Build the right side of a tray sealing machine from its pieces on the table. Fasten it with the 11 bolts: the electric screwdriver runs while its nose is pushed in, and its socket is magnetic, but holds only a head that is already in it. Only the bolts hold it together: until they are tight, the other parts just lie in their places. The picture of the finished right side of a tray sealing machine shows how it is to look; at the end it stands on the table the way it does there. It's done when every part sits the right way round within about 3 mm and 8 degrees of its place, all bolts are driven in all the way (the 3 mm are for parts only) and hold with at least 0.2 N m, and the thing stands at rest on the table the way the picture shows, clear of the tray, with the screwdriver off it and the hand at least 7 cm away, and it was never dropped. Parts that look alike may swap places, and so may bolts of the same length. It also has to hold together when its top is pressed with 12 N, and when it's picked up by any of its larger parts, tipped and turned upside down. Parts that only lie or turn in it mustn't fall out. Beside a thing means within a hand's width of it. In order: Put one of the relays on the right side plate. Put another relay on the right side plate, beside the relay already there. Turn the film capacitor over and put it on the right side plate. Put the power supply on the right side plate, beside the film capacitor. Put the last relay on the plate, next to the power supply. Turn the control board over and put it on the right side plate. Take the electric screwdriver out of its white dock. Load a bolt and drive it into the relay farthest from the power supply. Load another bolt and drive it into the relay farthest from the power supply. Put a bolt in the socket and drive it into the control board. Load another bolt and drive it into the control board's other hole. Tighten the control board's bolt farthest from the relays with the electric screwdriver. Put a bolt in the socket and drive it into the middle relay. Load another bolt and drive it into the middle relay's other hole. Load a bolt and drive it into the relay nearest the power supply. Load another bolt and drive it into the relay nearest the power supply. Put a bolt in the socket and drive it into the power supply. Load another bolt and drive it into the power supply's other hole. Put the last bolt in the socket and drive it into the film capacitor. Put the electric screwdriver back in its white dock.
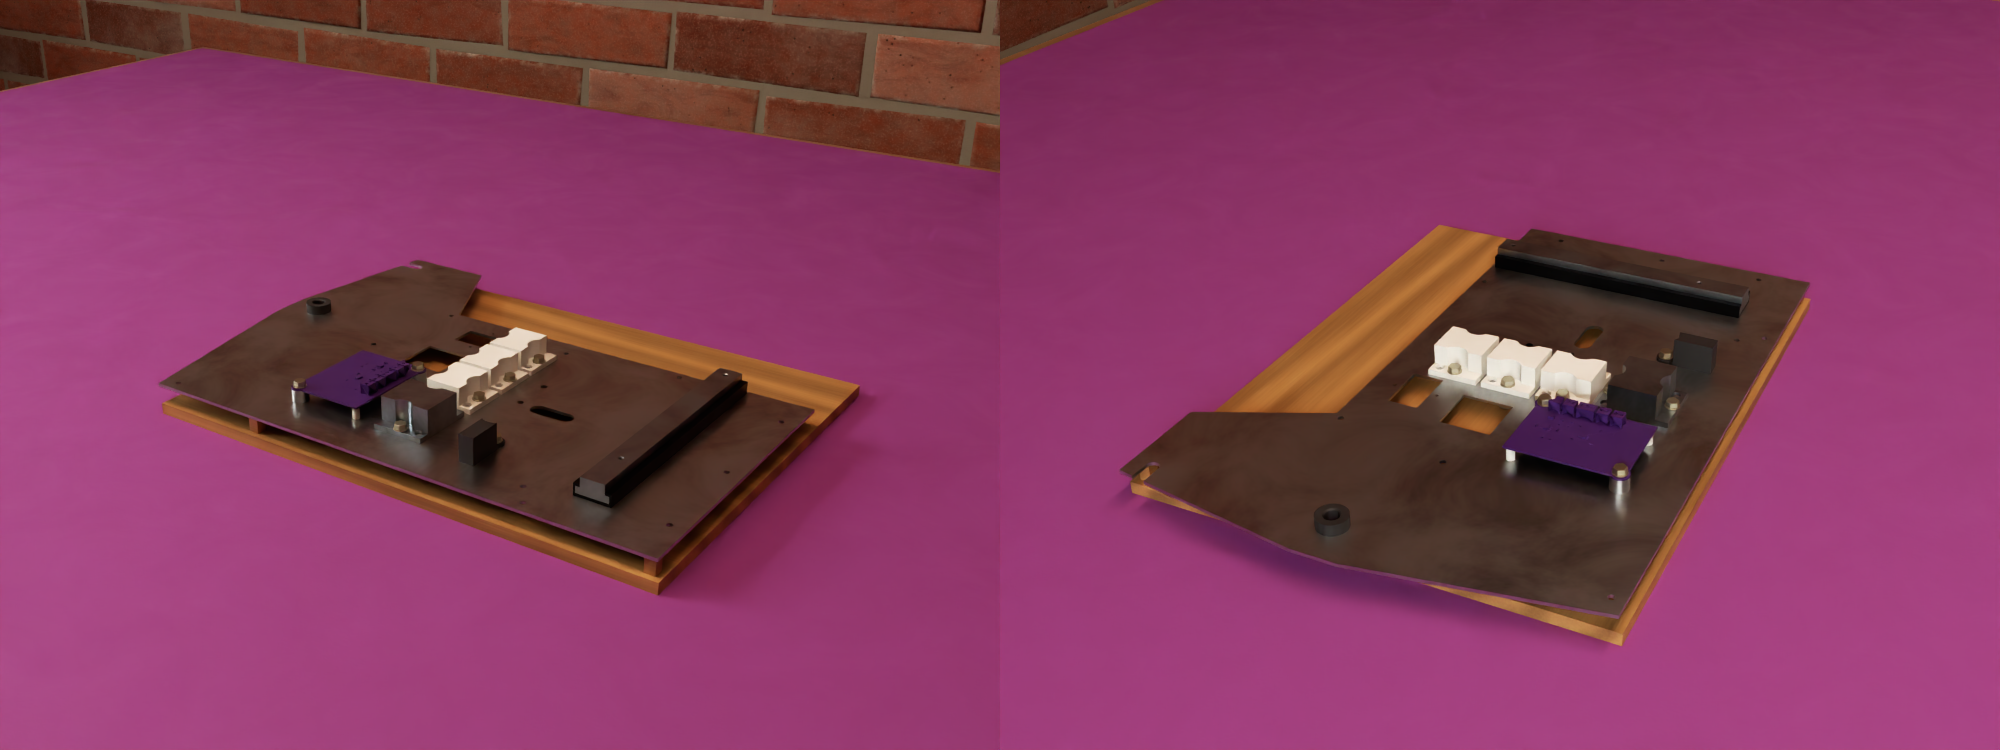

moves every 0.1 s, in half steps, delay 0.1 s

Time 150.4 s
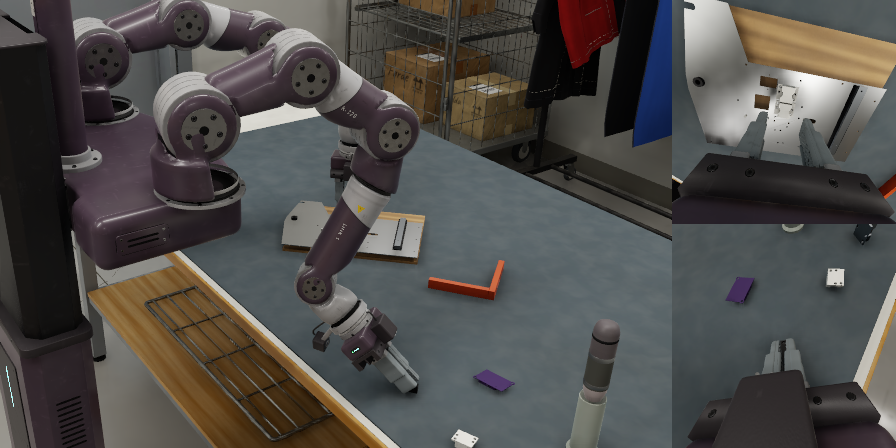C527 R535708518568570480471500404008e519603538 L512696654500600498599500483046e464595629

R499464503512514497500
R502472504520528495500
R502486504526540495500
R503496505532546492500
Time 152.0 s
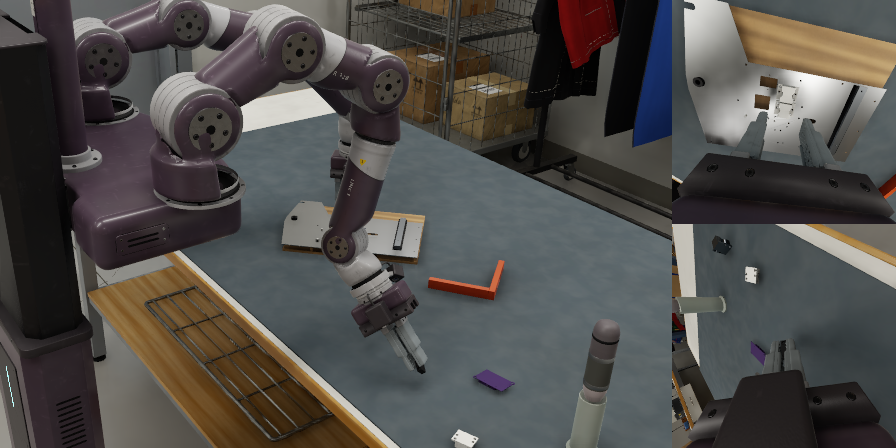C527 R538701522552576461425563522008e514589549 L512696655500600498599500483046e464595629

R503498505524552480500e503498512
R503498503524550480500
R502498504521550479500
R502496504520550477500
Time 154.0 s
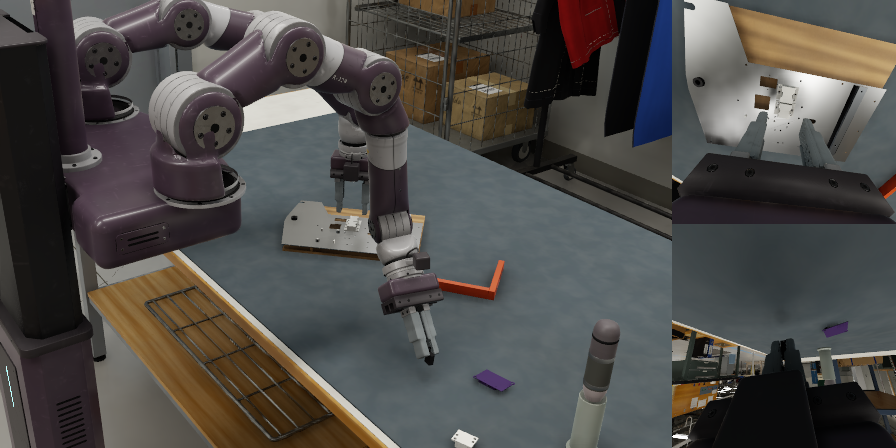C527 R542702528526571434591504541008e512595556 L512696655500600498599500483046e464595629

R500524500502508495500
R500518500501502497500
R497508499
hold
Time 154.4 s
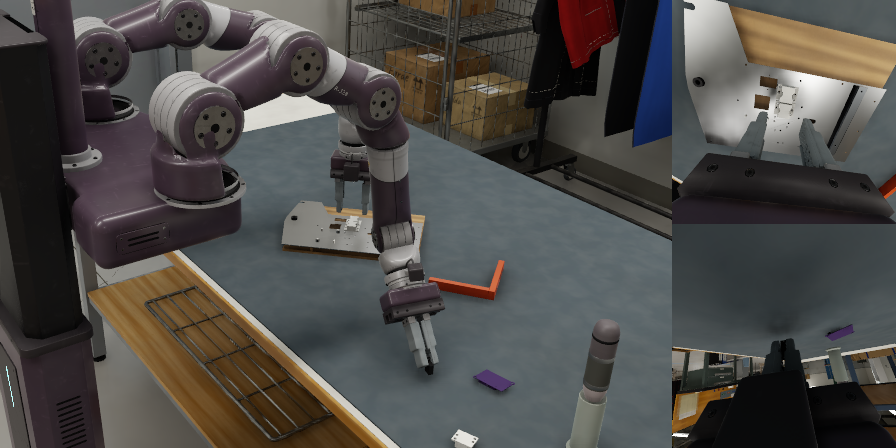C527 R542706528525570434594500535008e512599556 L512696655500600498599500483046e464595629

hold
hold
R500498500
R500500500
R498504501
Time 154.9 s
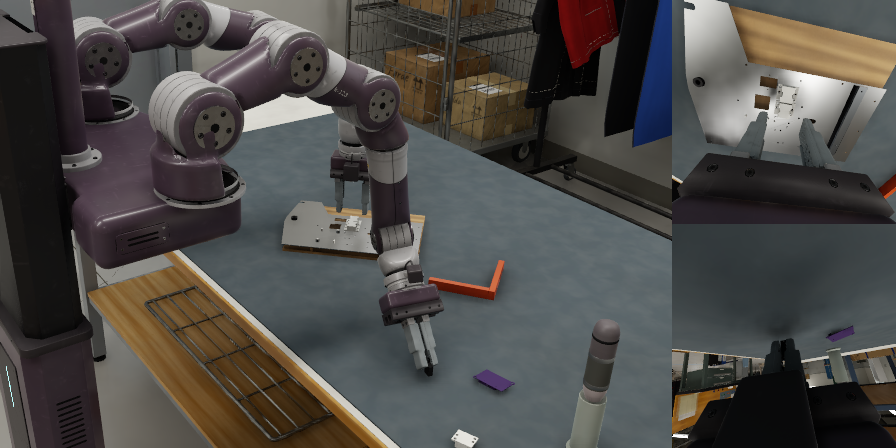C527 R542707528525570434593500536008e512599556 L512696655500600498599500483046e464595629

R498506501
R498506501
R498506501
R498506501
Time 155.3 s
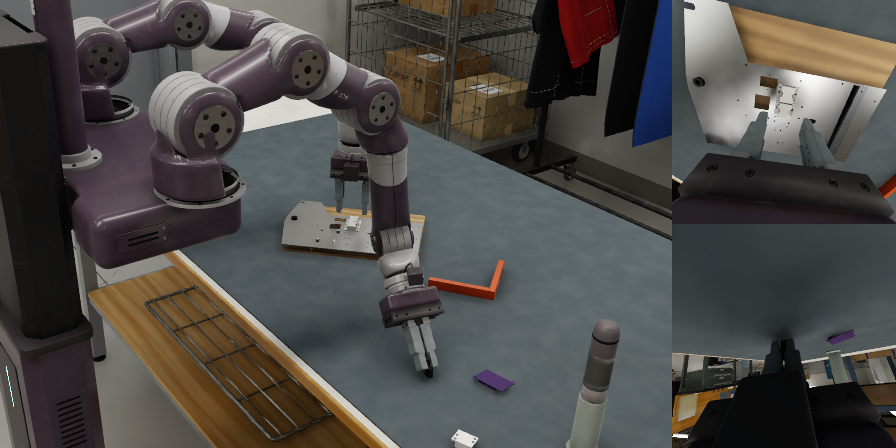C527 R542708528525570434593500536008e512601556 L512696655500600498599500483046e464595629

R497506499
R497506499
R497498499
hold
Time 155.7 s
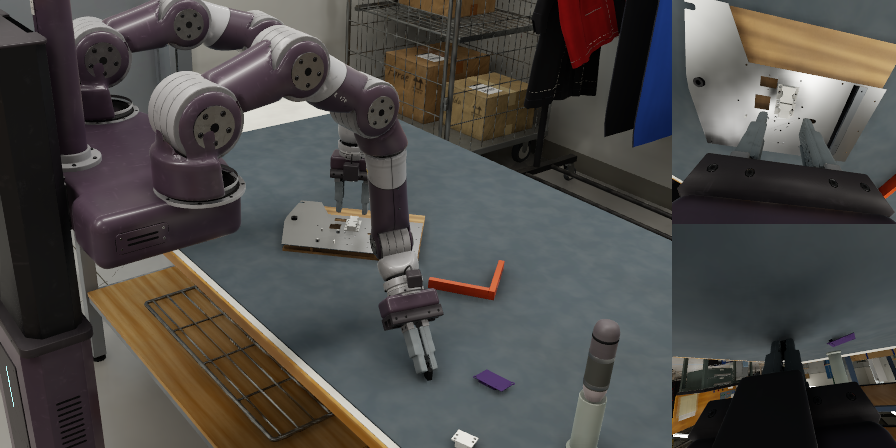C527 R542709528526570433593500536008e512602556 L512696655500600498599500483046e464595629

hold
hold
hold
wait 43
R499498498500500500512
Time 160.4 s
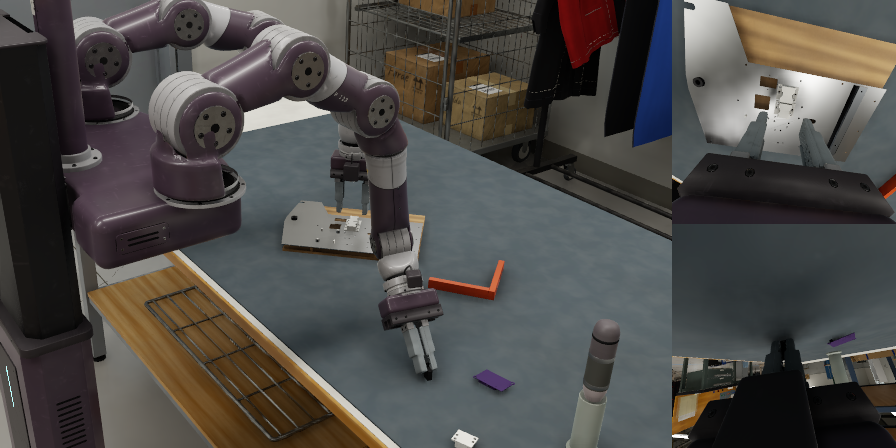C527 R542709528525570434593500536008e512602556 L512696655500600498599500483046e464595629

hold
hold
R498498501
R498496501
R496488506
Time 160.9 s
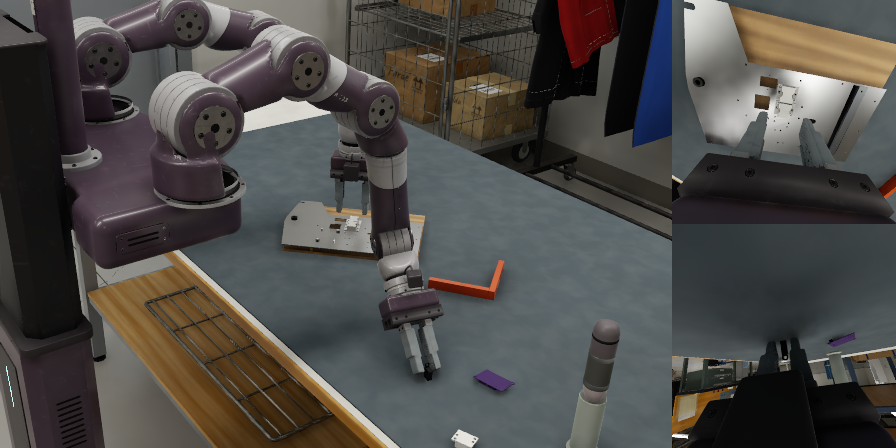C527 R542709528525571434593500536020e512602556 L512696655500600498599500483046e464595629

R494476511
R493464514
R493456514
R495454509
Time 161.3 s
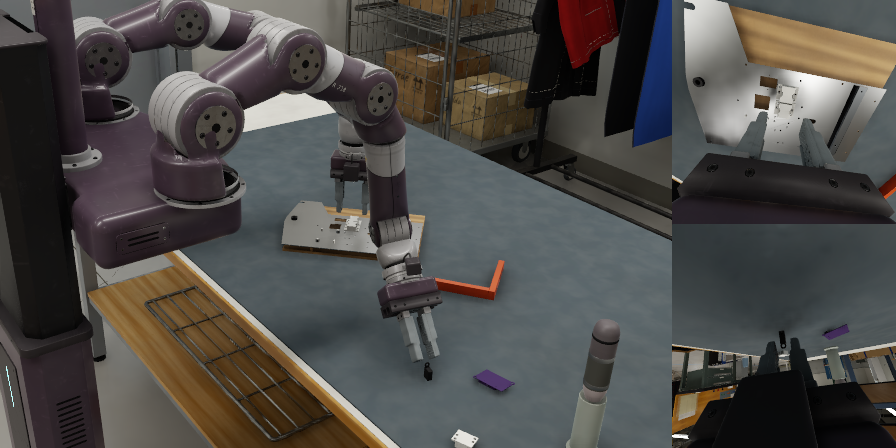C527 R541702531526571434593500536020e511595558 L512696655500600498599500483046e464595629

R499458503
R499468498
R497478499
R497488499
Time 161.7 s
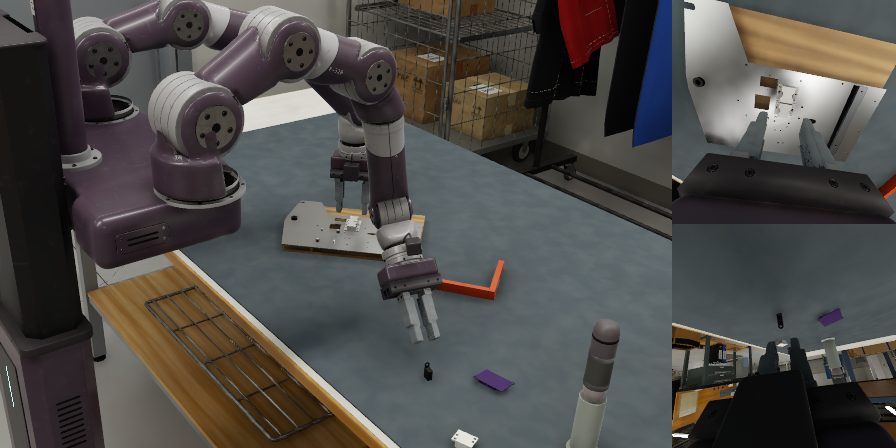C527 R541696532526571434593500536020e510589558 L512696655500600498599500483046e464595629

hold
hold
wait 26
R499498498501498502500
R499498498501492506500
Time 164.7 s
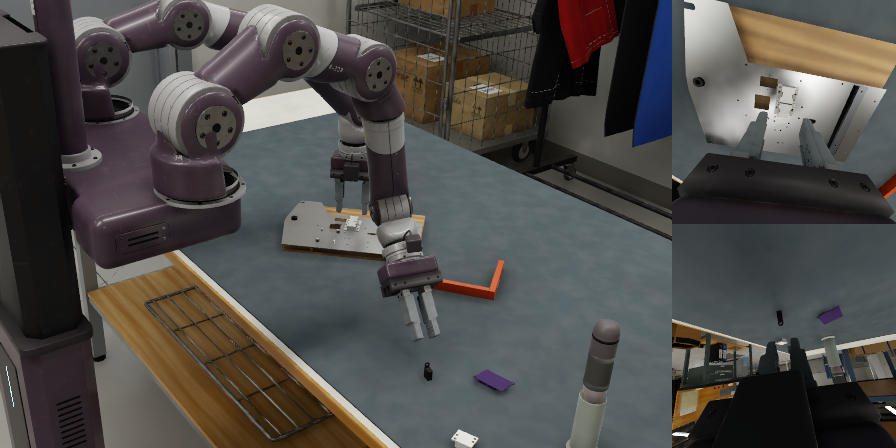C527 R541695532525570434593500536020e510588558 L512696655500600498599500483046e464595629

R498498496503484512505
R498500496505474520500
R499500498505466526500
R499500498504460527500
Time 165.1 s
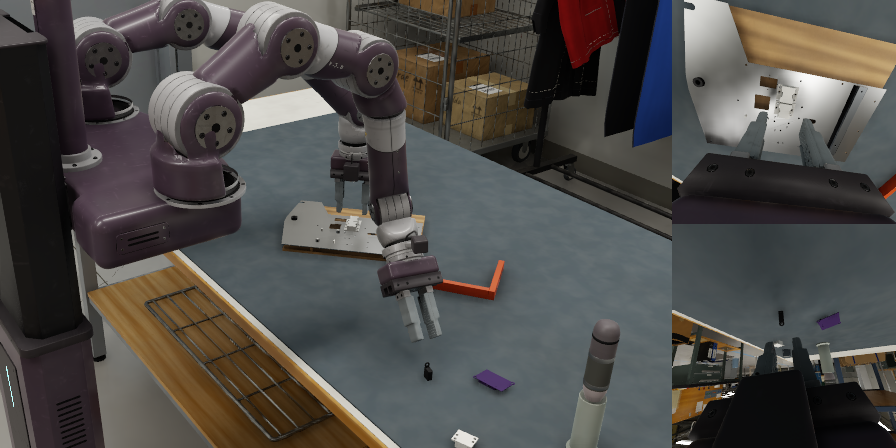C527 R541695531526574438588508547025e511585557 L512696655500600498599500483046e464595629

R501502497505458526500
R501502497505458524500
R499500498504458522500
R500498500506458522505
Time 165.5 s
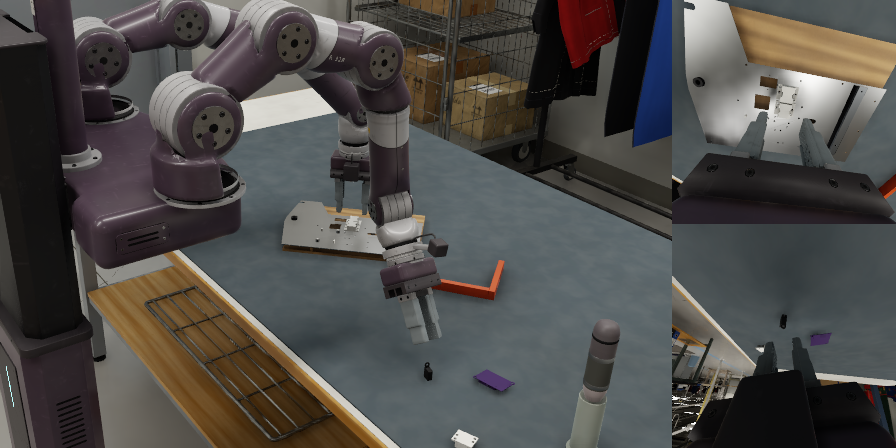C527 R542696531528582451562523575025e512580552 L512696655500600498599500483046e464595629

R500500500505456520503
R502500499504456518500
R501500497504456518500
R499500498505454515500
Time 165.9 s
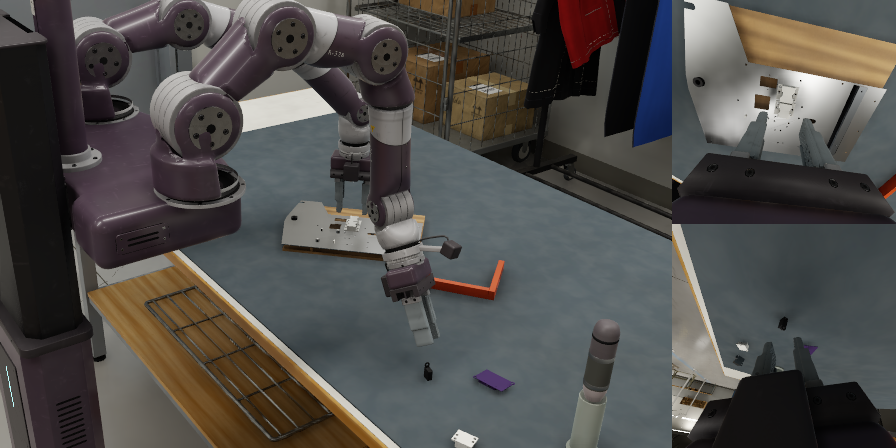C527 R542696531530587461535528590028e513577548 L512696655500600498599500483046e464595629

R499498498504454514504
R499498498503454512500
R500500500502452510500
R500500500502452510500
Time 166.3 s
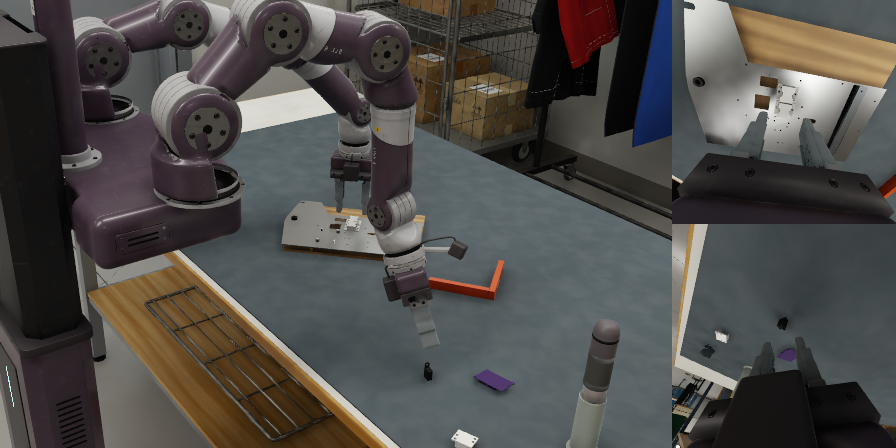C527 R543696531531591474498528596032e513575541 L512696655500600498599500483046e464595629

R502498499503452507503
R502498499504452505500
R500498500502452504500
R500498500502452504500
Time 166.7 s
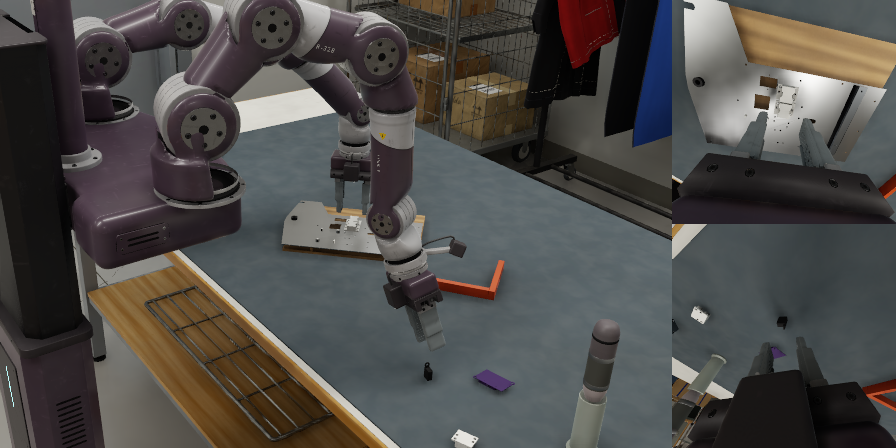C527 R543697531533594488461525589035e512574534 L512696655500600498599500483046e464595629

R500500500503452501503e492502468
R498500501502452499500
R500498500500452500500
R498496496494454507500
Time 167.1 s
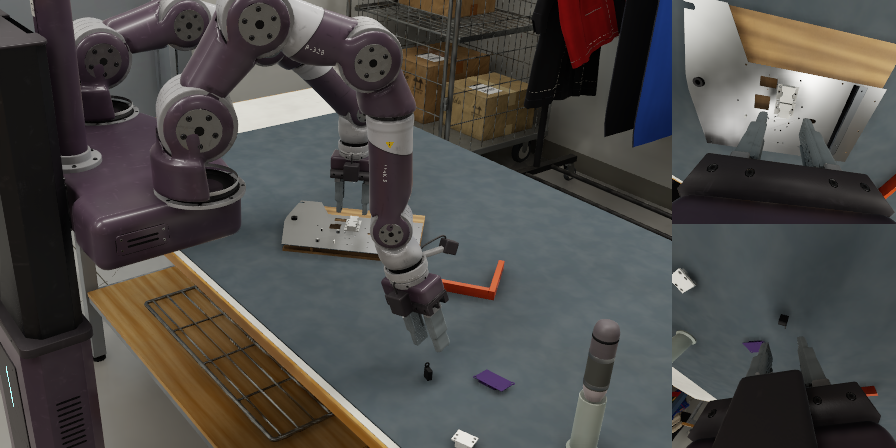C527 R543697531534594501432524569038e510575527 L512696654500600498599500483046e464595629

R496498495489456514500
R494498496485456516500
R496498495485456516504
R496498495488456517500e524498500
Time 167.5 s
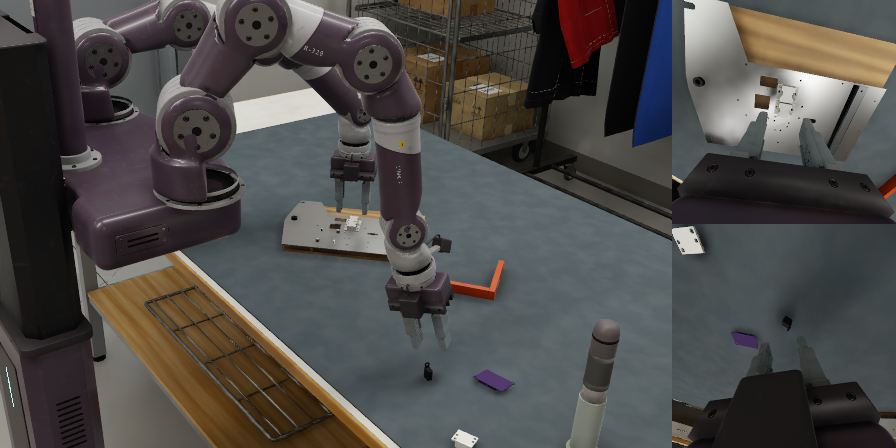C527 R543697530523597504409521535039e512573525 L512696654500600498599500483046e464595629

R494500496490456518500
R496500495490456518500
R495498494492456517503
R496496495495456518500
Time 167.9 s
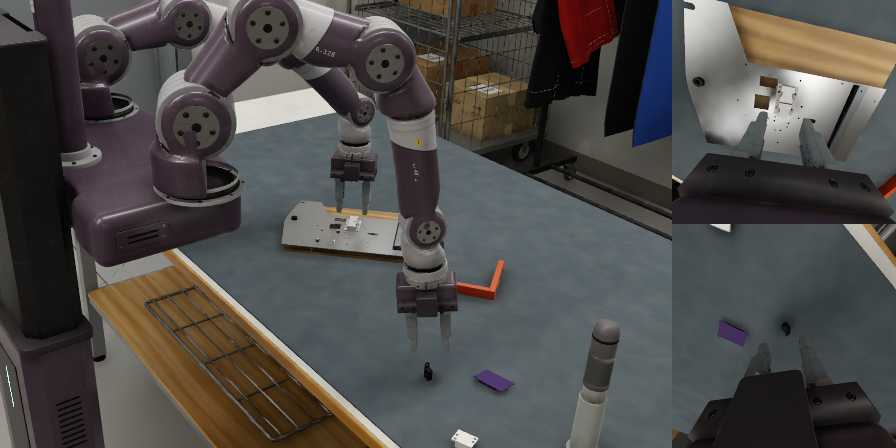C527 R543697529510600501400510501045e515574525 L512696654500600498599500483046e465595629

R496498495496456515500
R497502495499460507500
R499508494499468503500
R499516494500482500500
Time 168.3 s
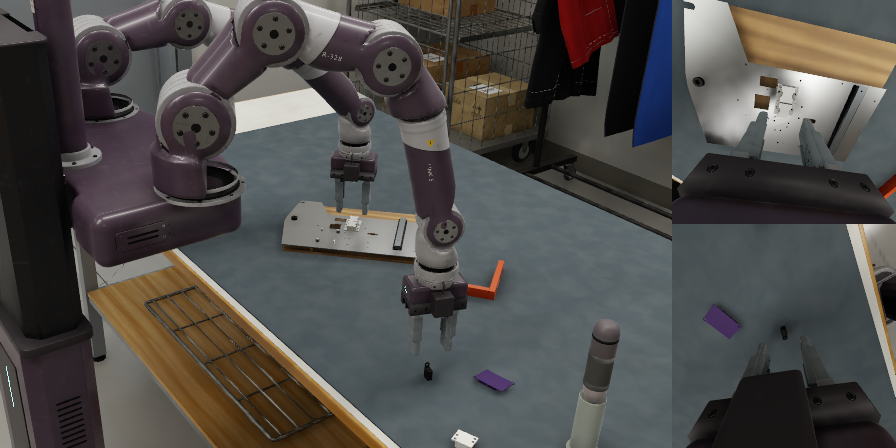C527 R542697528501600500404501472045e517575524 L512696654500600498599500483046e464595629

R500516496499494498504
R498510496
R497500499500500500497
hold
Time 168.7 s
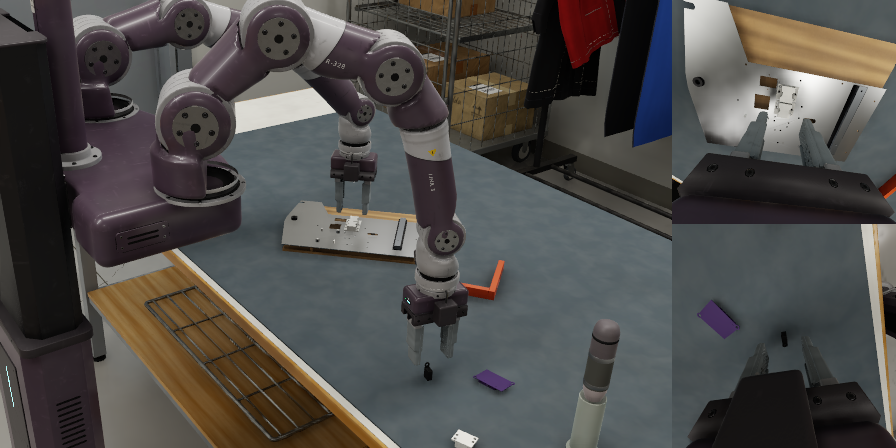C527 R543701527501600500407501464049e518578524 L512696654500600499599500483046e464595629

R498498501
hold
hold
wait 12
R498500501500500500493
